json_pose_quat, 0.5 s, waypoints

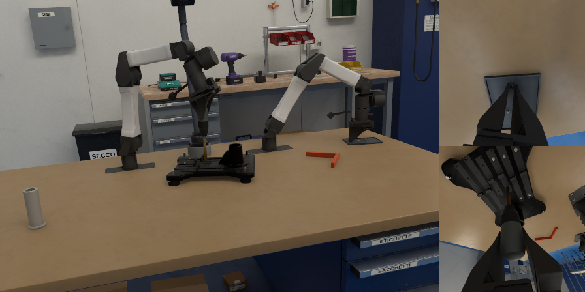R 240 -20 976, 21 33 -92, -84 54 -1, 37. L 114 662 775, 0 0 -100, -87 49 0, 11. Camera 1686 -300 1251, -94 22 -26, 24 97 -6
{"right": {"position": [0.240, -0.020, 0.976], "rotation": [0.176, -0.471, 0.860, 0.093], "gripper": 0.037}, "left": {"position": [0.114, 0.662, 0.775], "rotation": [0.002, -0.503, 0.864, 0.002], "gripper": 0.011}}

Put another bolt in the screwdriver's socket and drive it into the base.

{"right": {"position": [0.240, -0.020, 0.973], "rotation": [0.175, -0.472, 0.859, 0.093], "gripper": 0.027}, "left": {"gripper": 0.000}}
